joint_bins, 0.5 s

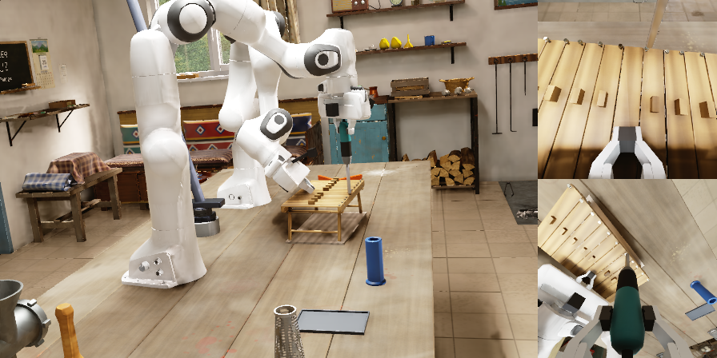R joints 29 0 11 121 -1 59 -5, 477 -14 312, 0 -1 -100, 71 -70 1, 31. L joints 8 9 48 150 -100 43 -35, 354 18 131, 73 -1 -69, -1 -100 1, 0. Camera 720 -1784 579, -26 94 -22, 97 24 -9

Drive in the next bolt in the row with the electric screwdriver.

128 128 128 128 128 127 128 0 128 128 128 128 128 128 128 2
